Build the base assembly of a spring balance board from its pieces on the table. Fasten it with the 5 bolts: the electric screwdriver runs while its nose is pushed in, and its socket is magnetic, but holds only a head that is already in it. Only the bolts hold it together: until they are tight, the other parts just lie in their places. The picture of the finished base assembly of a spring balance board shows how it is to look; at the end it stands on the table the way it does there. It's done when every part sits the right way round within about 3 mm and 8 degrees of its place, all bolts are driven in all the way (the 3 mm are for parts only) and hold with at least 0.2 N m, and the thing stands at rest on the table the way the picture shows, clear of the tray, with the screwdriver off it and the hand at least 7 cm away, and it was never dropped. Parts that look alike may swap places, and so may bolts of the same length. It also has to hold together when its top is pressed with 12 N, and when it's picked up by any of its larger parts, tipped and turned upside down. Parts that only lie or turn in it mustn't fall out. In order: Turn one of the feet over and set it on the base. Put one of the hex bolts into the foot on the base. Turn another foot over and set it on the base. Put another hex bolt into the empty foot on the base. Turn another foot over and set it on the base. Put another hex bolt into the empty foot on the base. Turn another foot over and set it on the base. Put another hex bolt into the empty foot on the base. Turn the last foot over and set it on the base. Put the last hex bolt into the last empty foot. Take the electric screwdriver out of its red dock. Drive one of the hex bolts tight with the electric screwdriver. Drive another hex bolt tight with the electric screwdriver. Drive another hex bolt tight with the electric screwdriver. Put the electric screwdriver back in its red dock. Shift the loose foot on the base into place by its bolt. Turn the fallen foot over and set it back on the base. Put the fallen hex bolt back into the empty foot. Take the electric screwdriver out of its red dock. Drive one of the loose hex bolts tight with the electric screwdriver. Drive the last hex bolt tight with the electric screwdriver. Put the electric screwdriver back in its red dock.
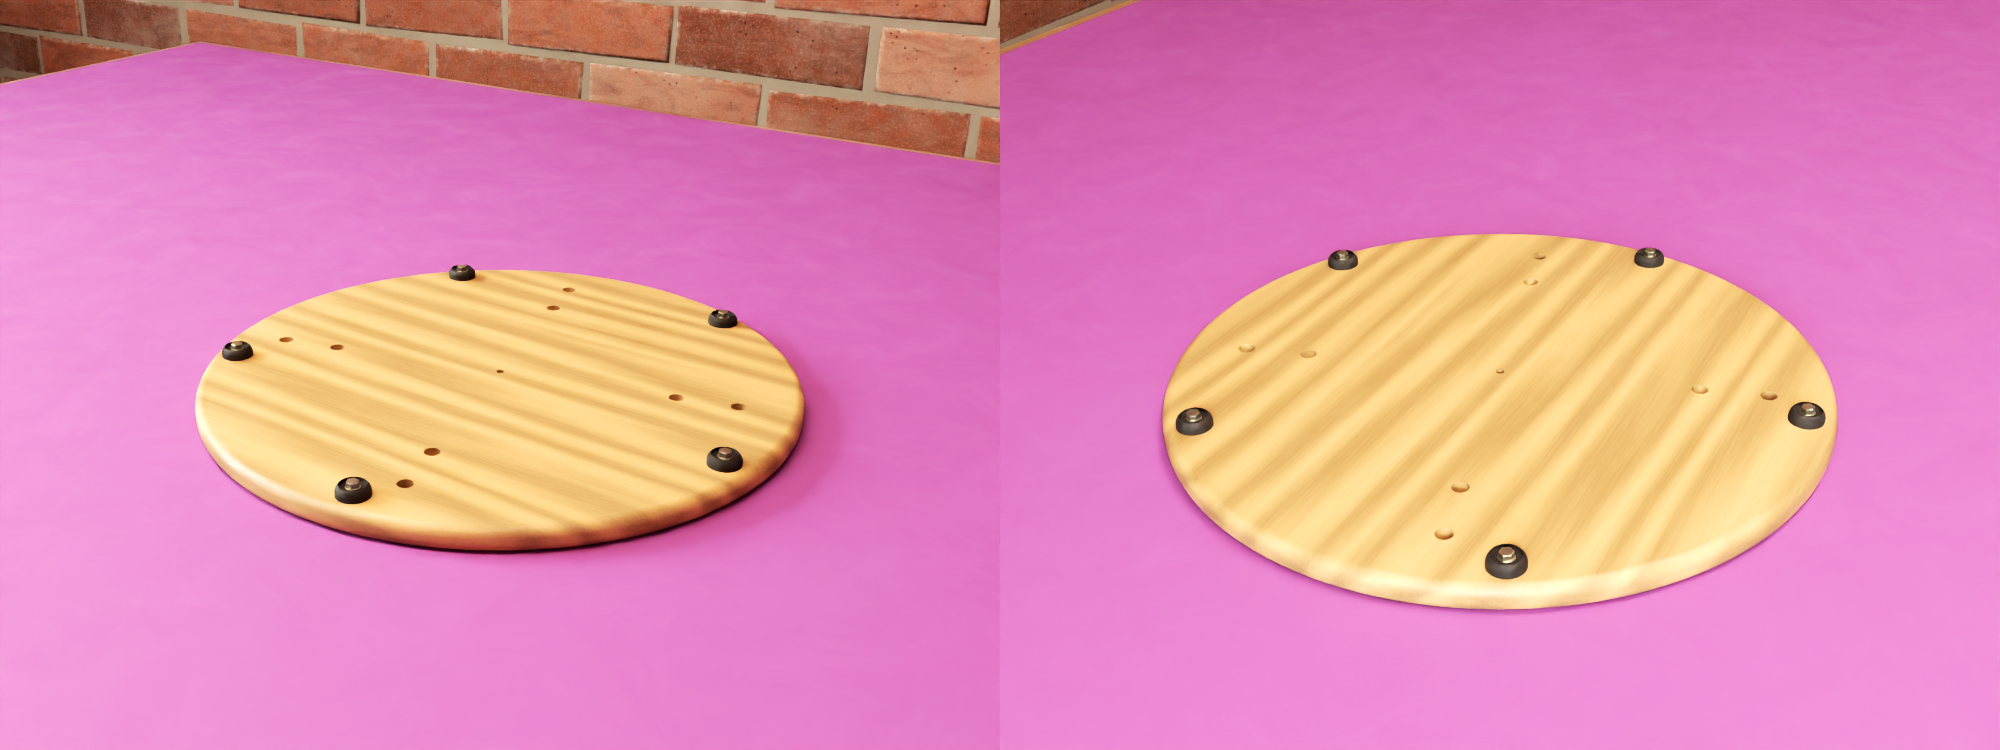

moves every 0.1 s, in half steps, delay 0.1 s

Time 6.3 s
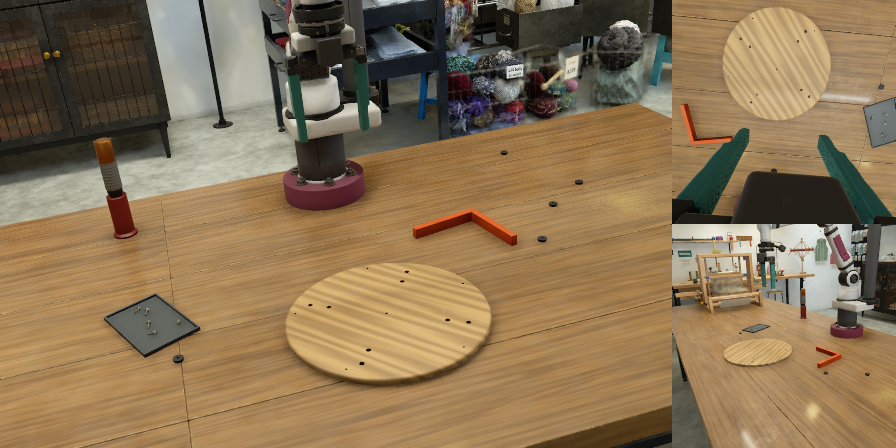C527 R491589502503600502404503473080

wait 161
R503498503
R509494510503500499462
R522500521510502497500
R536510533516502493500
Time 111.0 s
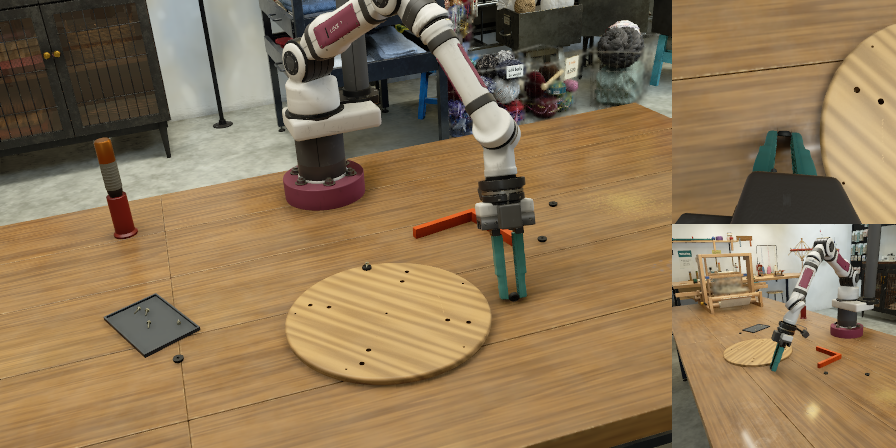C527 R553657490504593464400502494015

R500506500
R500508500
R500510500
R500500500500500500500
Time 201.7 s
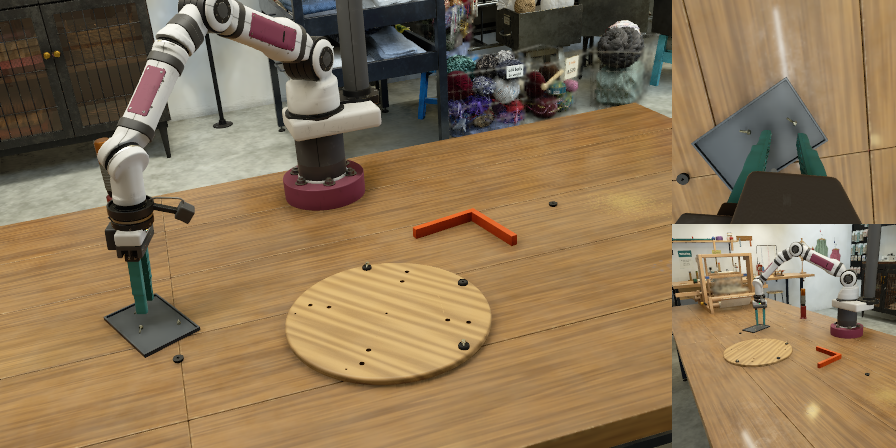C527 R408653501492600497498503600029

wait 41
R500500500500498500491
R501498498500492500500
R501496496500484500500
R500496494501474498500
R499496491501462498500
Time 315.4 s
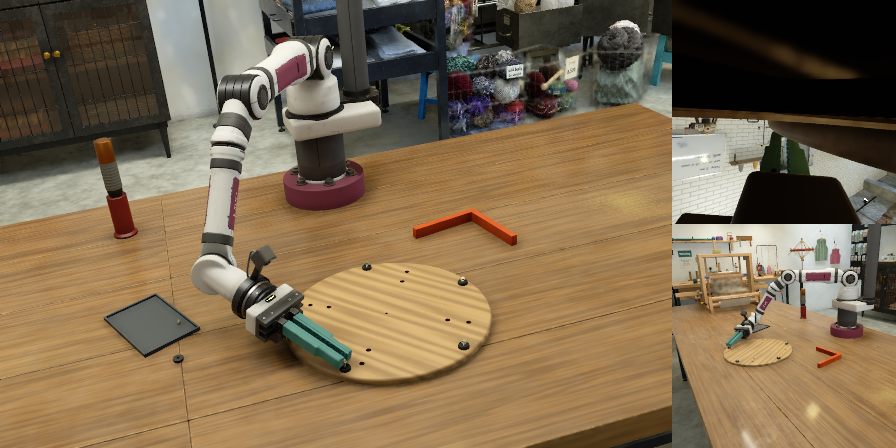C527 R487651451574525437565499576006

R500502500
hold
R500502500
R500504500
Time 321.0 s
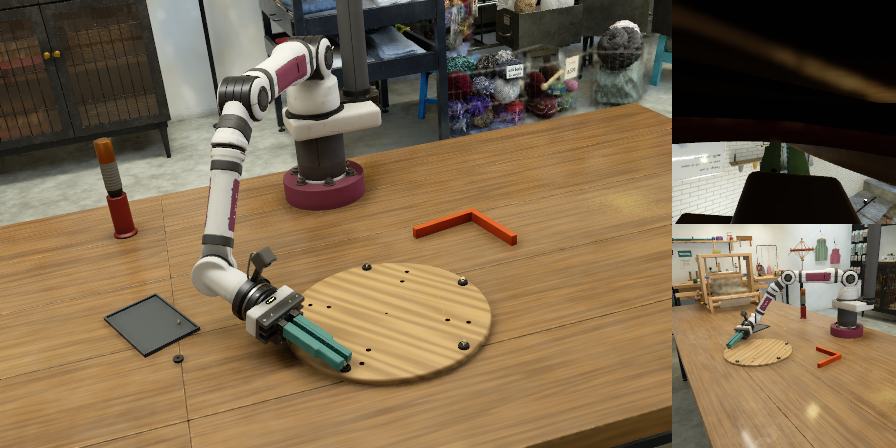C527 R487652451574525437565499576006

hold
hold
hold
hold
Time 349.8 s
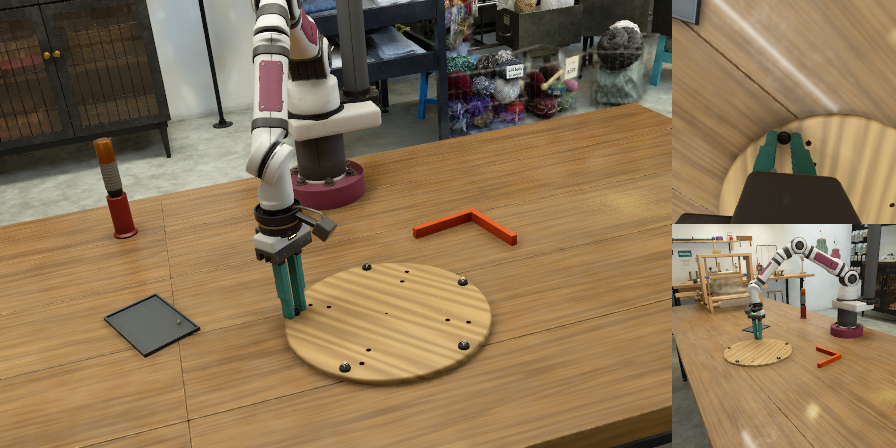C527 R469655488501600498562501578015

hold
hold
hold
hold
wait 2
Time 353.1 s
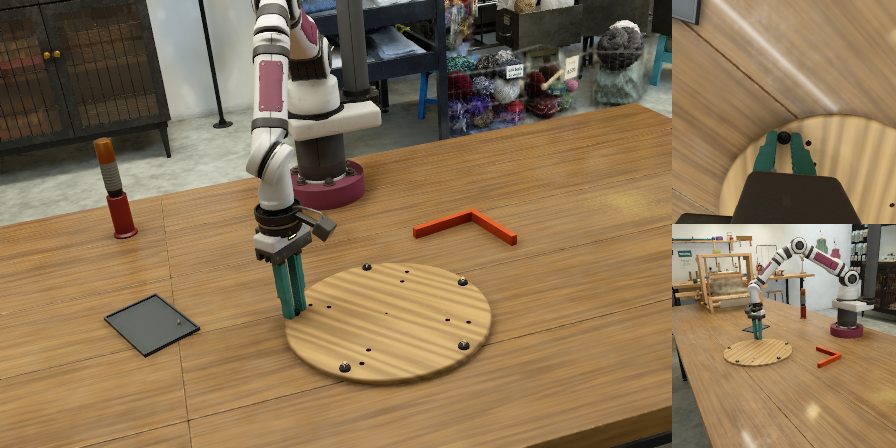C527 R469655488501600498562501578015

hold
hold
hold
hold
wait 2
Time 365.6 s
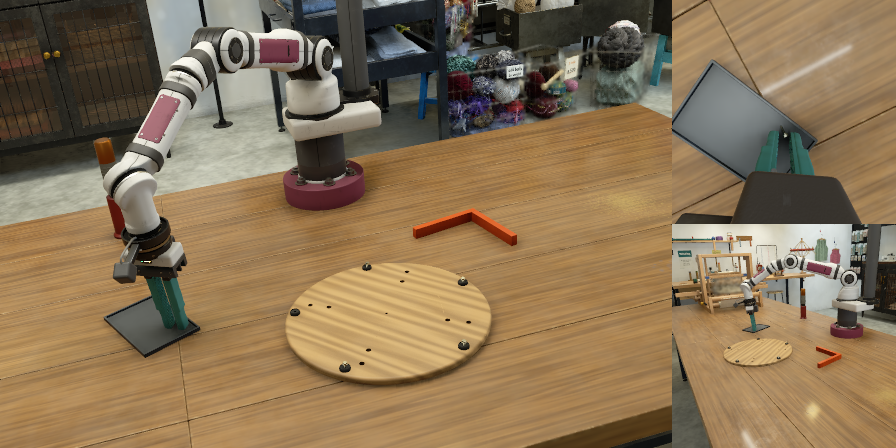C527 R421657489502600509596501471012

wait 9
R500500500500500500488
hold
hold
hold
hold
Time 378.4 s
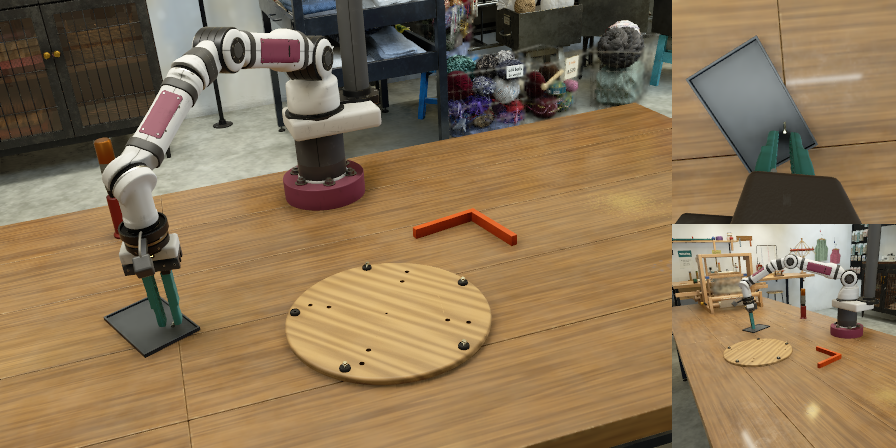C527 R420655488498600508599501511012

R499508502500488500500
R499506502500492500500
R500506500500496500500
hold
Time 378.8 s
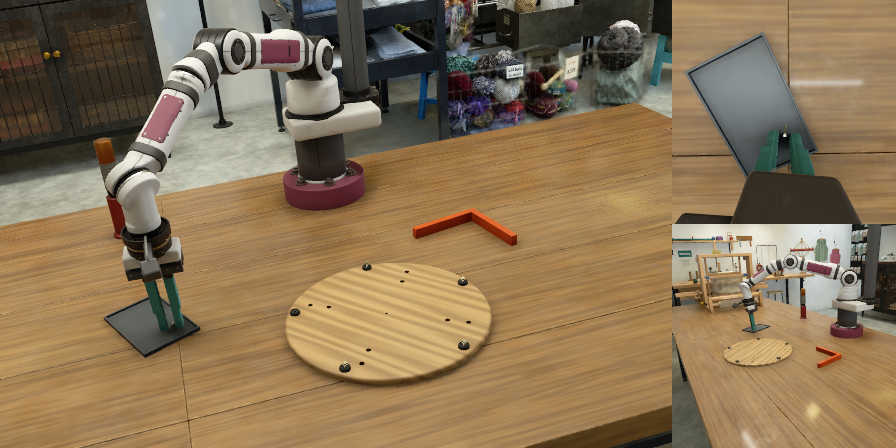C527 R420656488498600508598501518012

R500504500
R500504500
R500506500
R500508500
R500500500
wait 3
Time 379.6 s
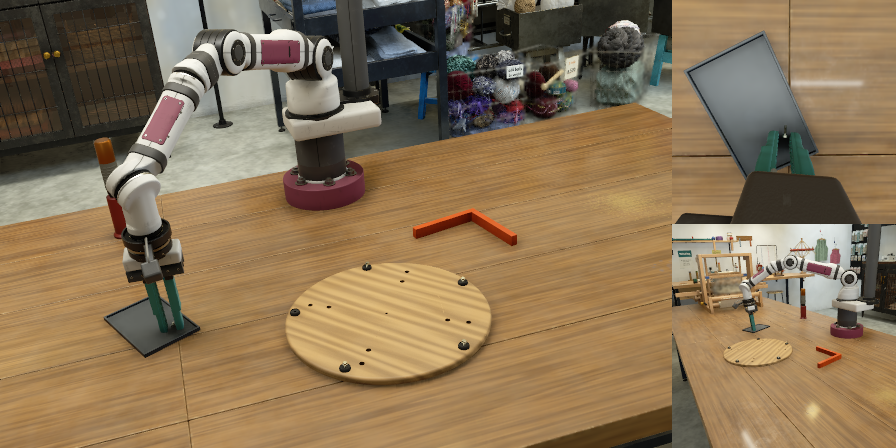C527 R420657488497600508598501518012

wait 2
R500500500500500500487
hold
R502502501
hold
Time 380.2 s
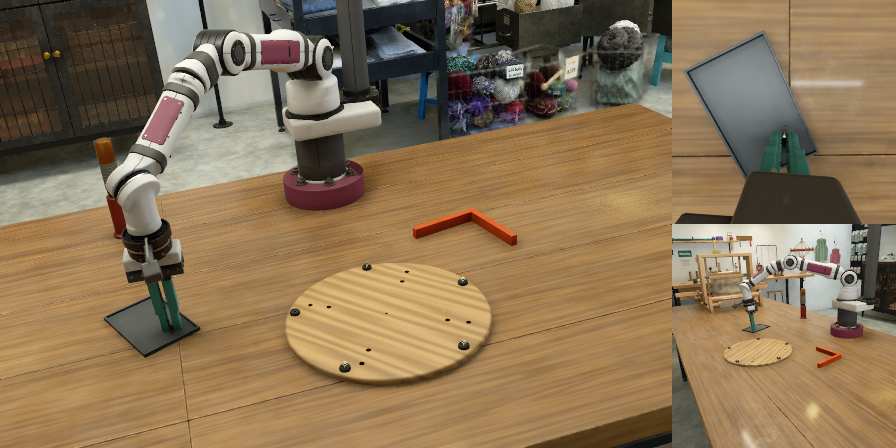C527 R420657488497600508598501518006

hold
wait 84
R503496499501498498500
R504488500500496496500
R516482498496490488500
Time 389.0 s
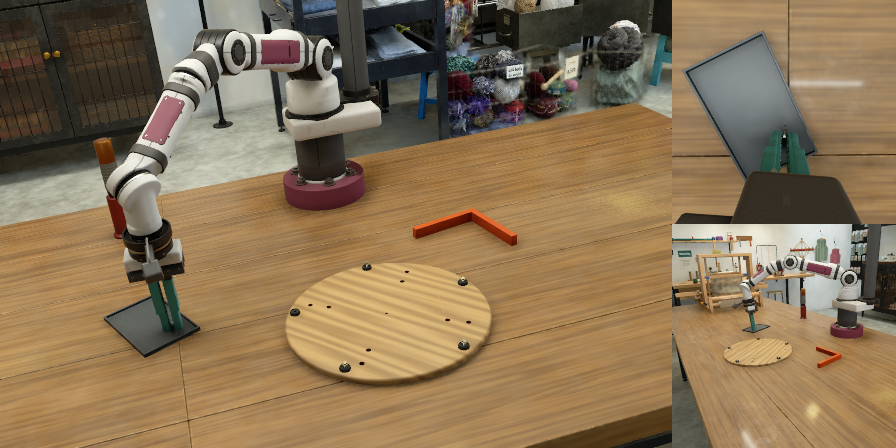C527 R420657488498600508598501519006

R528482494495484479500
R540486490491476469500
R550490487485468460500
R554488487479464453500
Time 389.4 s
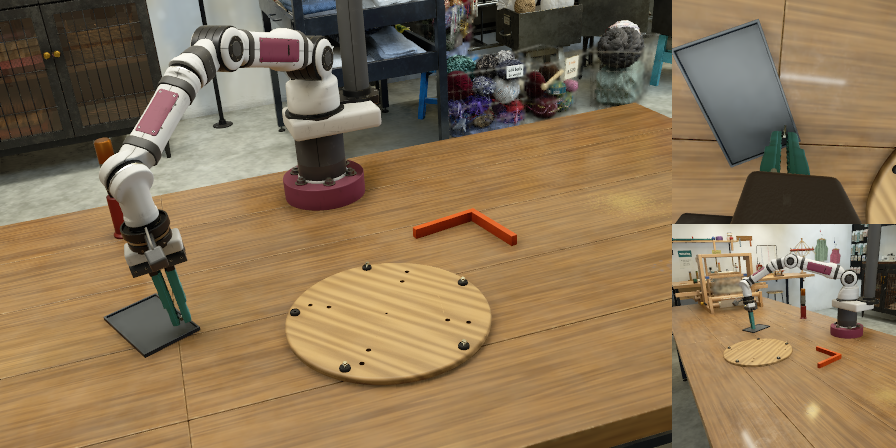C527 R425653487511599505595488530006

R557486486472462451500
R555484485466464450500
R553482486464466450500
R554482487459468450500
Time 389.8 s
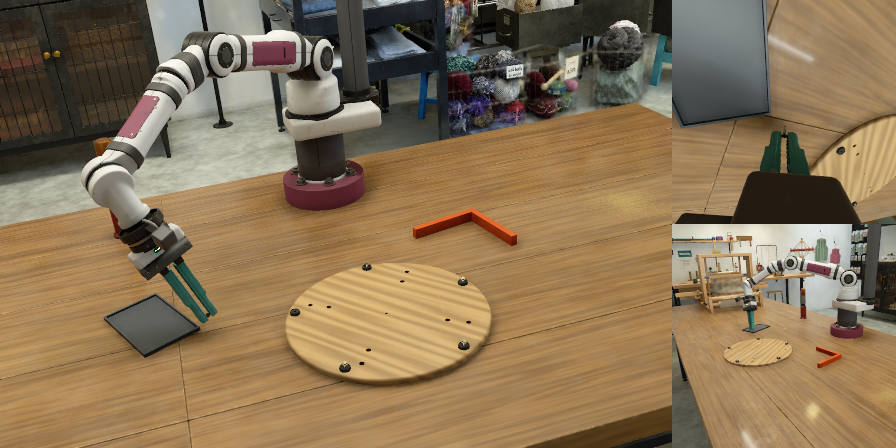C527 R438650483548588492571467562006

R560486489455470450500
R564488488452472452500
R563490486450474453500
R557492486449478459500
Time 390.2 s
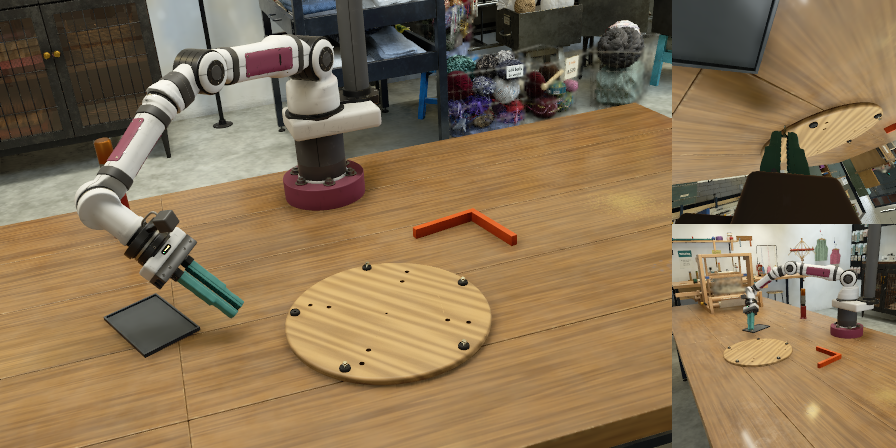C527 R449647481574565482547470583006

R547494488451484466500
R538498491457488473500
R528502494466492478500
R522506500475496486500
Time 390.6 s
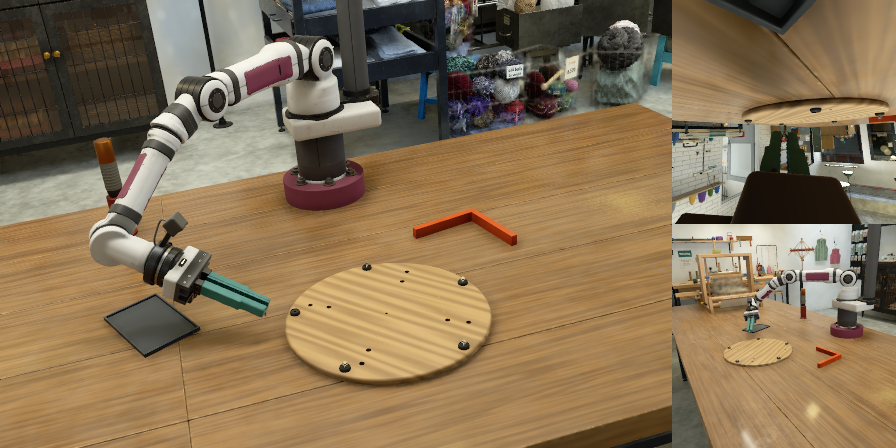C527 R460646478590534475529495596006

R513508505486500492500
R507506505
R501504503498500499500
hold
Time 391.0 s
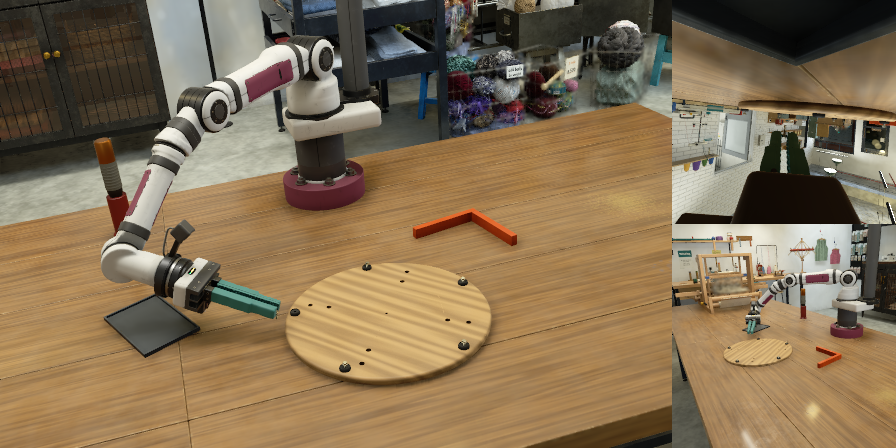C527 R462647479592527472528502596006

R500500500
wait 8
R502500501
R505502508
R511504517
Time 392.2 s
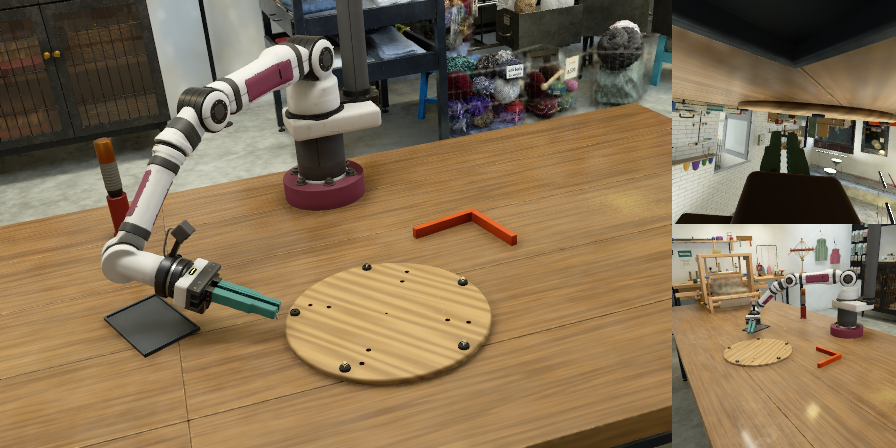C527 R463647479592527472528503596006

R514504525
R517504528
R515504527
R515504523
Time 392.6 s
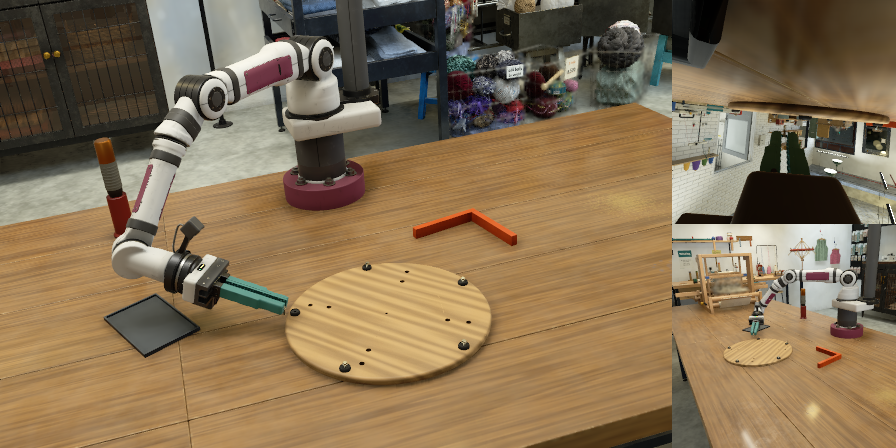C527 R465648483592527471529503596006

R511504517
R508504512
R503504508
R503504503
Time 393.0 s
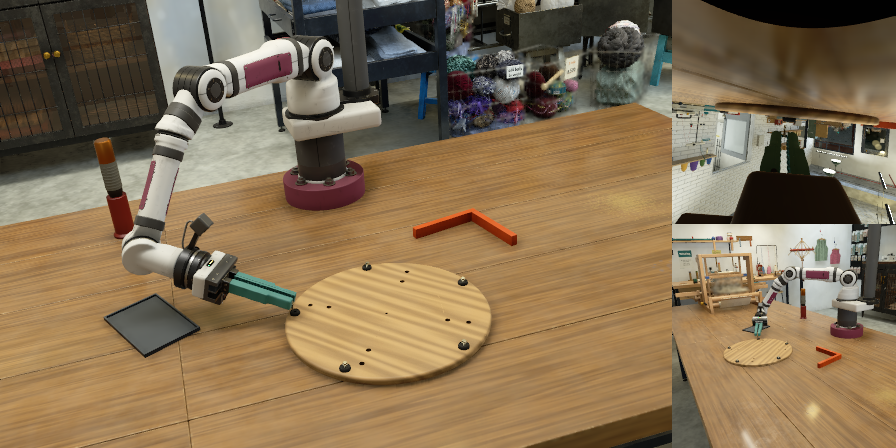C527 R468649487592527472529503596006

hold
R500502500
hold
hold
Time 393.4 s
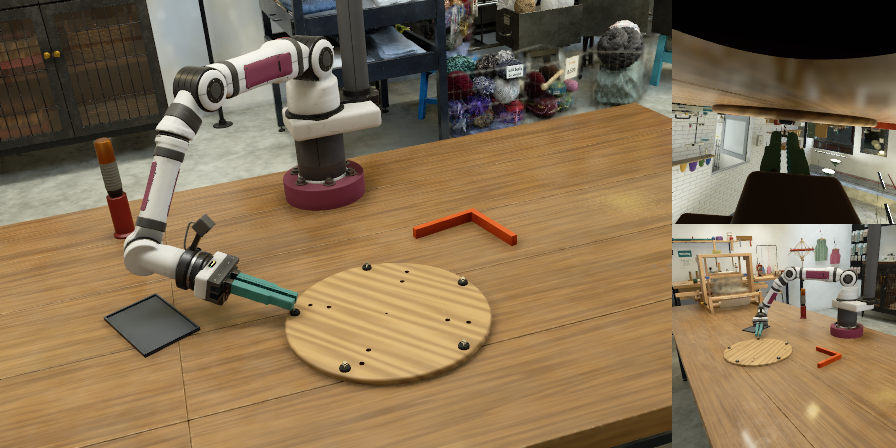C527 R468650488592527472528503596006

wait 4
R500502500
R500504500499500502500
R500506500
R500504500
R500506500
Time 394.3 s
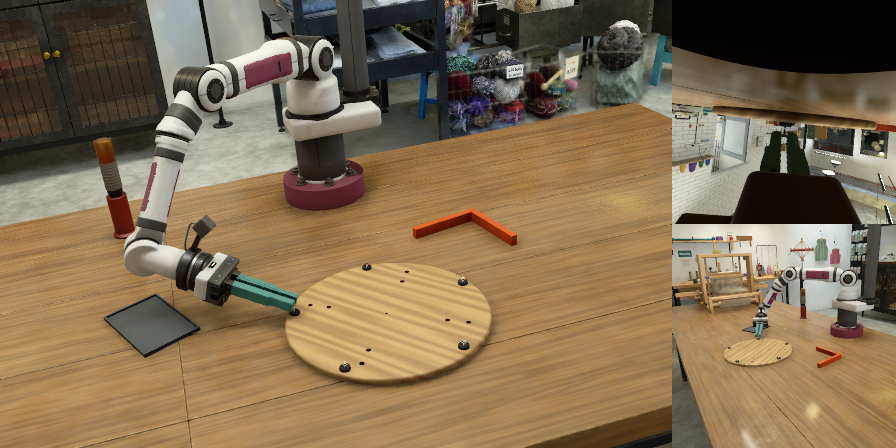C527 R468651488592528472528503596006

hold
R500504500
hold
hold
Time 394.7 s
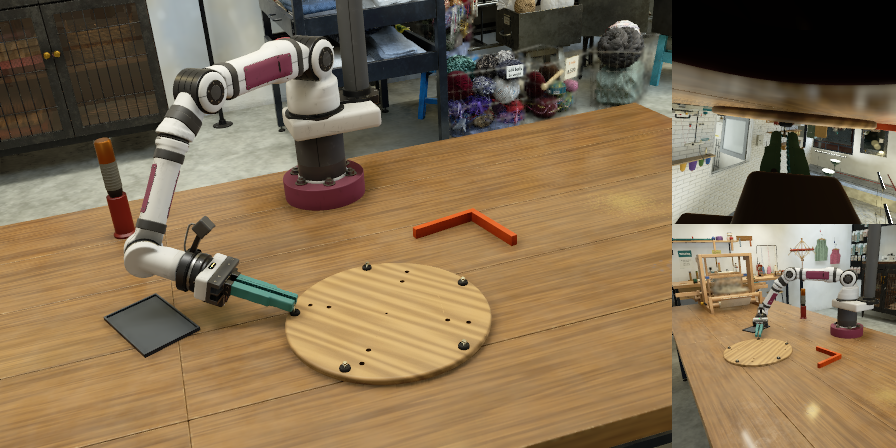C527 R468651488592527472528503596006

hold
R500506500
hold
R500504500
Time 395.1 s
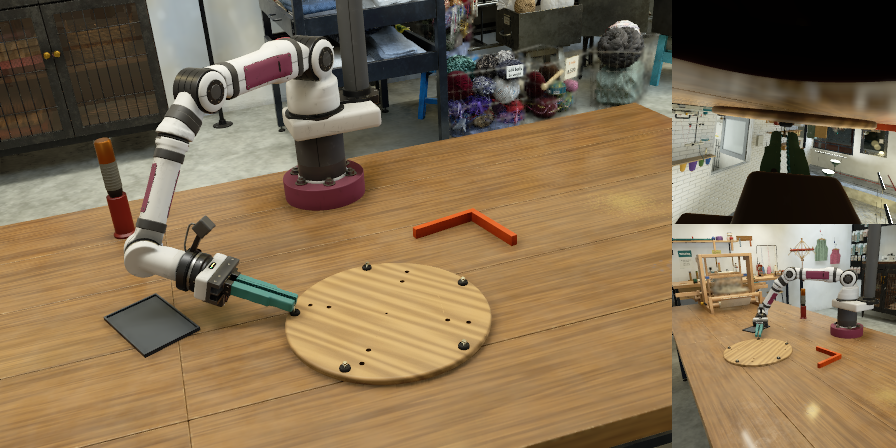C527 R468651488592527472528503596006

hold
hold
hold
hold
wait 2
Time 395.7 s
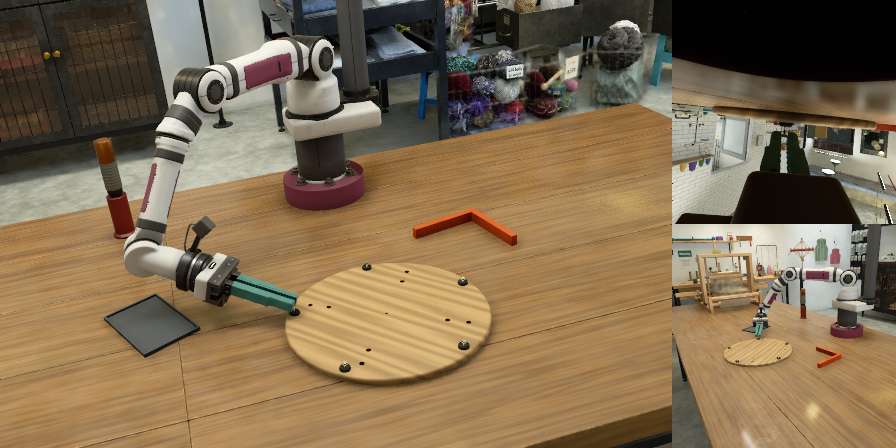C527 R468651488592527472528503596006

hold
R501504503
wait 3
R499504502
hold
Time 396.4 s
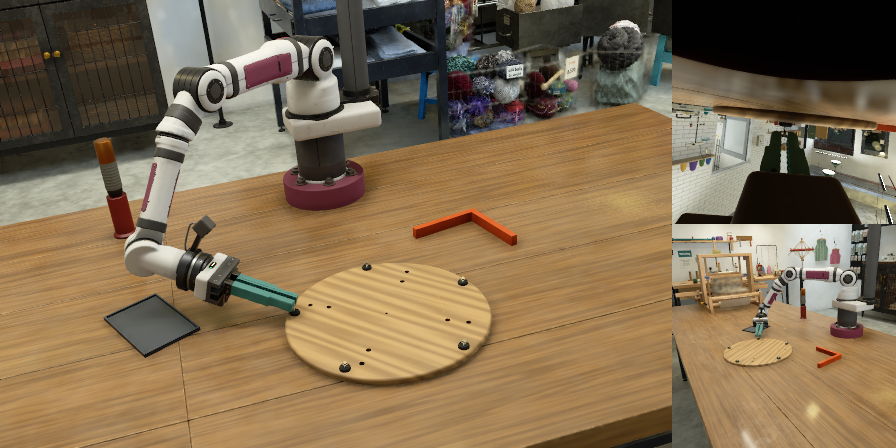C527 R468651488592527471529503596006

R497504501
hold
R498502499
R501504498
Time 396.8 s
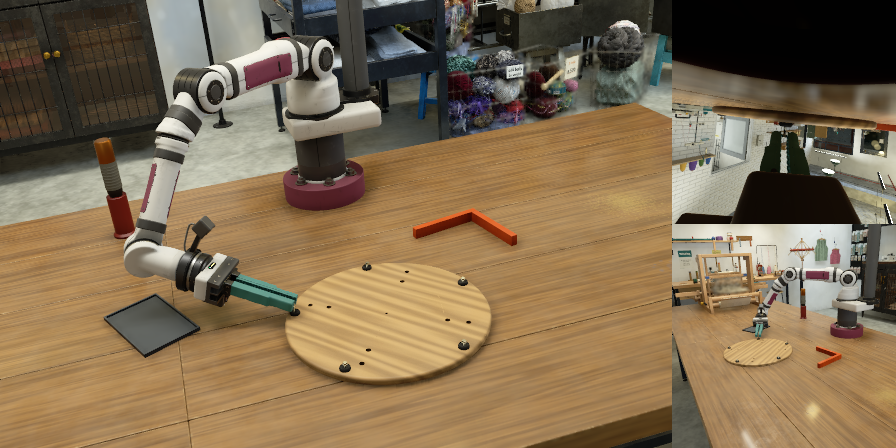C527 R468651488592527472528503596006

hold
hold
R503502499
R504504501
hold
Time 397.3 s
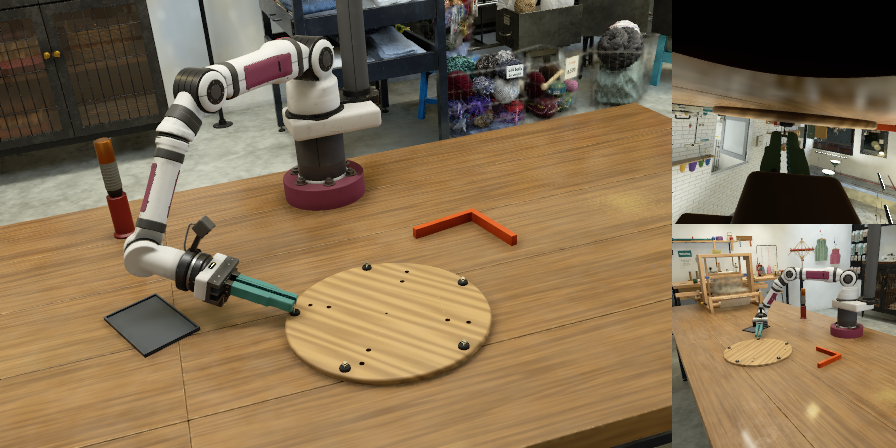C527 R468651488592528472528503596006

hold
R503504503
R500504504
hold
R499504502
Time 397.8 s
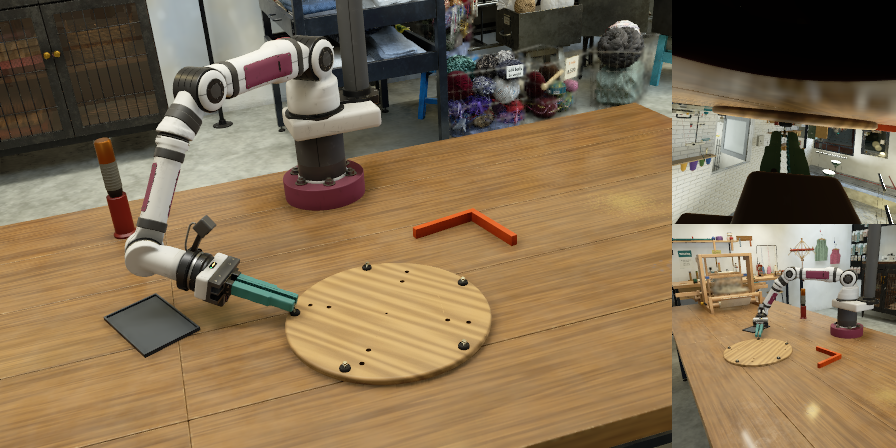C527 R468651488592527471529504596006

hold
R500504500
hold
hold
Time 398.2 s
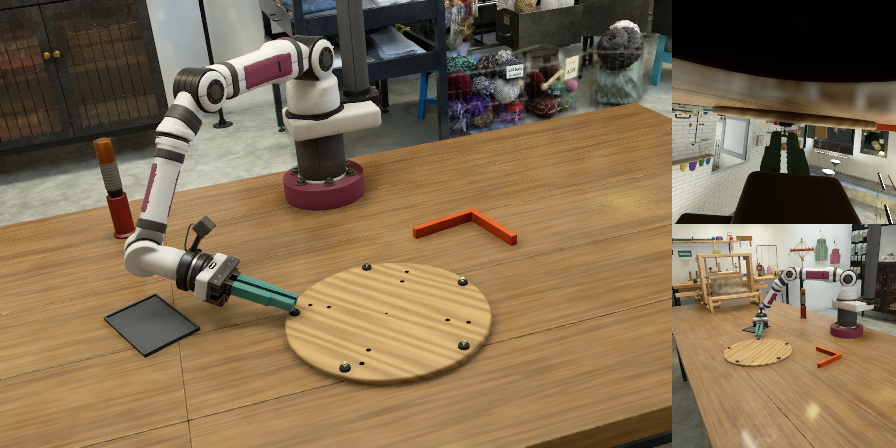C527 R468651488592527472528503596006

hold
hold
hold
hold
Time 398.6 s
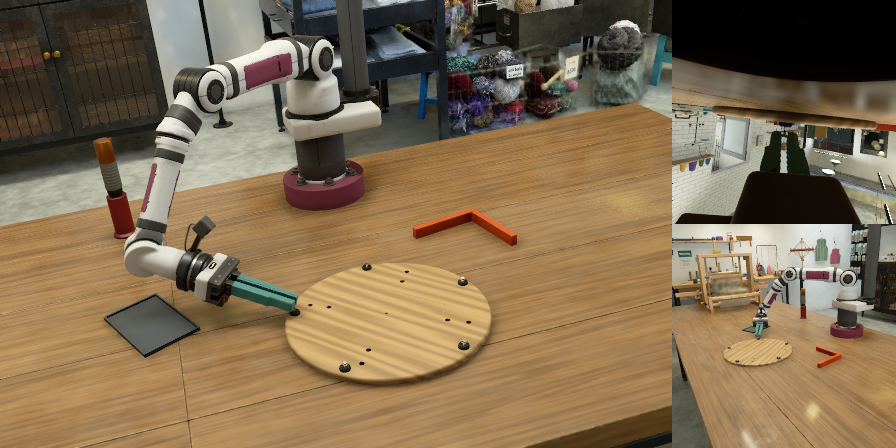C527 R468651488592527472528503596006

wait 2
R497502501
R495504502
R496504500
hold
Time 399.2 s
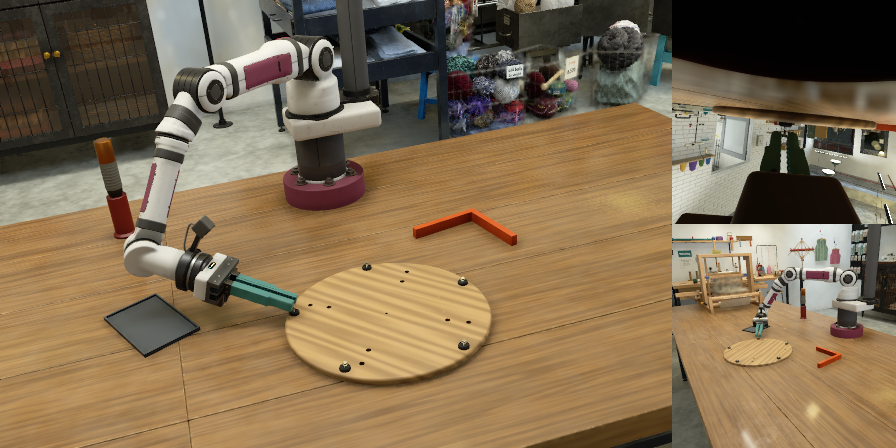C527 R468651488592527472528503596006

R499502497
hold
R501504498
R503504499
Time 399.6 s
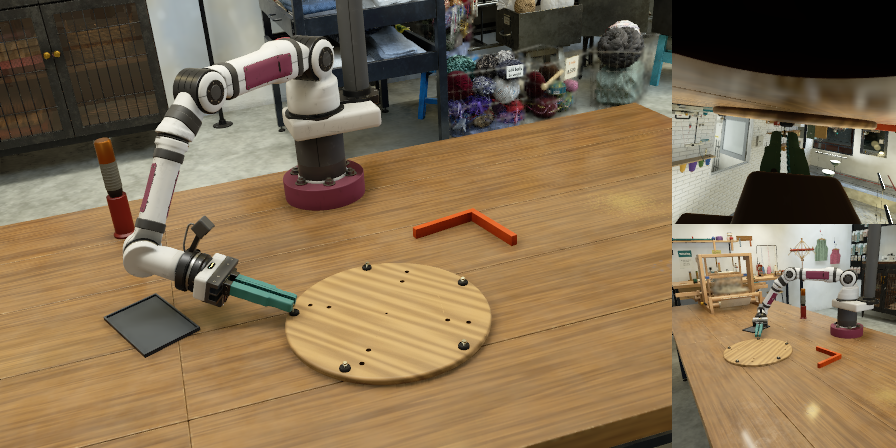C527 R467651488592528472528503596006

R504502500
hold
R504504501
hold
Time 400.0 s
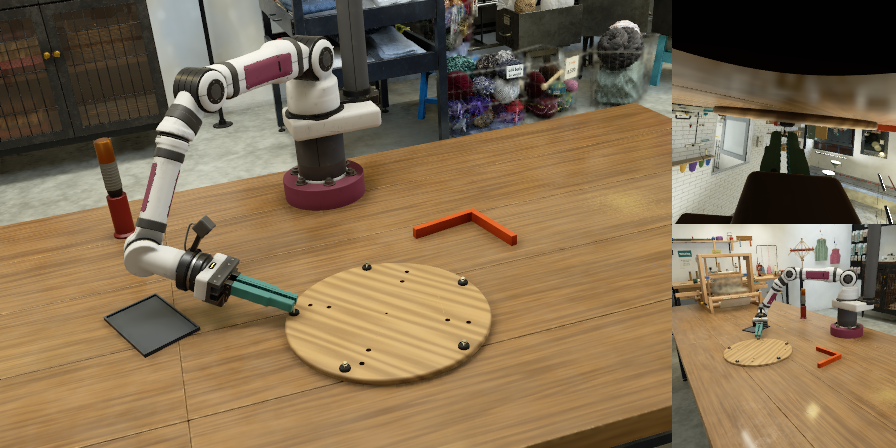C527 R468651487592528472529503596006

R503502503
hold
R502504505
R500504504
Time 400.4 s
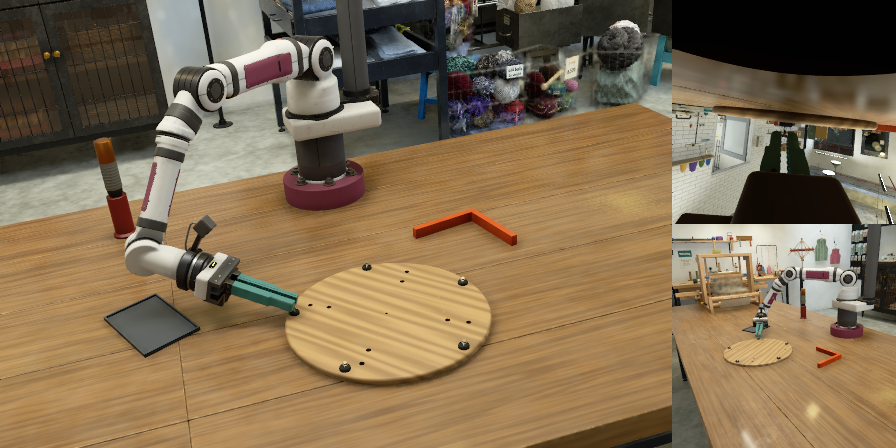C527 R468651488592528471529503596006

hold
R497500501
hold
R498502499
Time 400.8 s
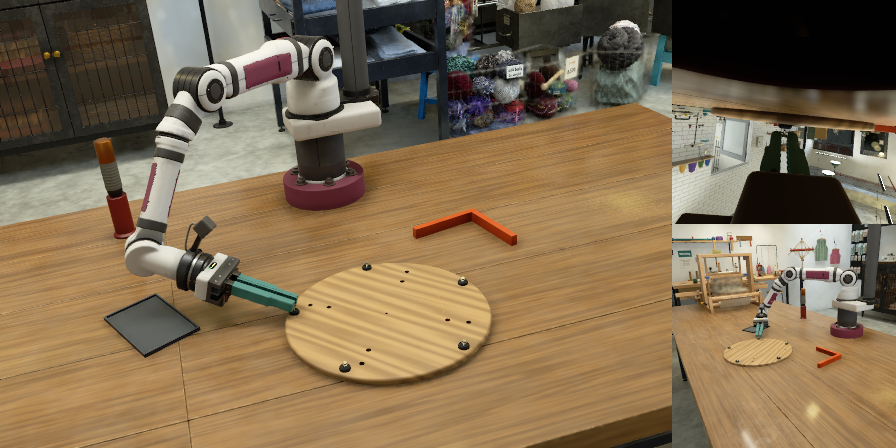C527 R468651488592528472528503596006

R499504497
hold
R501502498
R503504499
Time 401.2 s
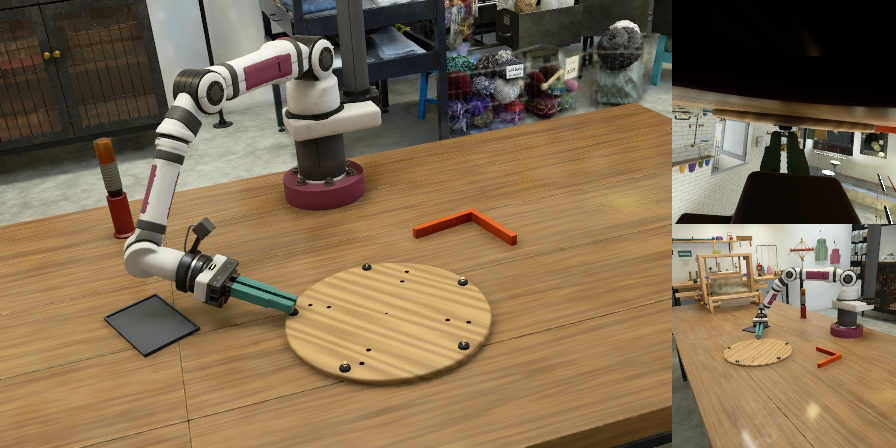C527 R468652488592528472528503596006

hold
hold
hold
hold
hold
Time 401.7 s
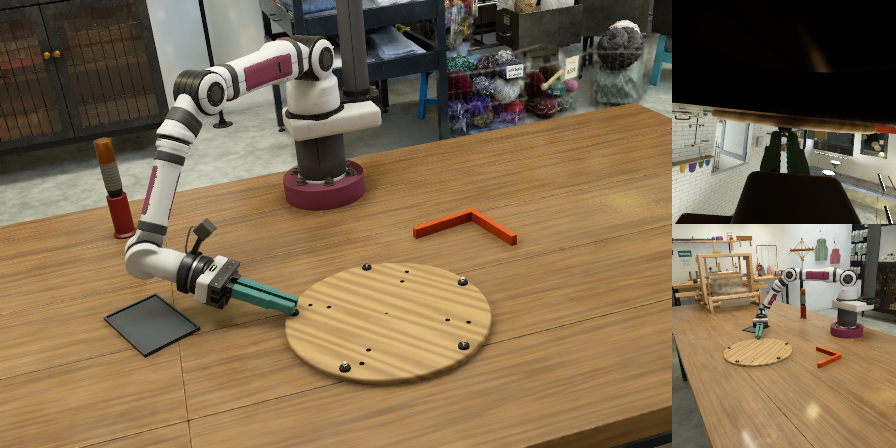C527 R468652488592528472529503596006

hold
hold
hold
hold
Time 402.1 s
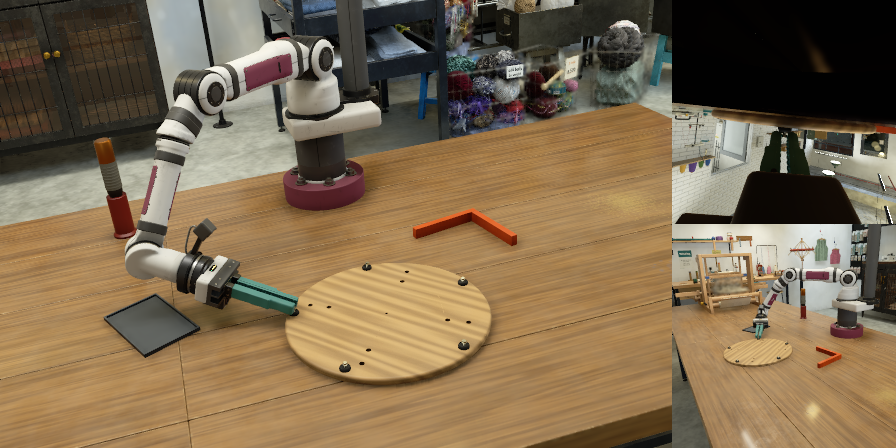C527 R468652488592528472529503596006

hold
hold
hold
hold
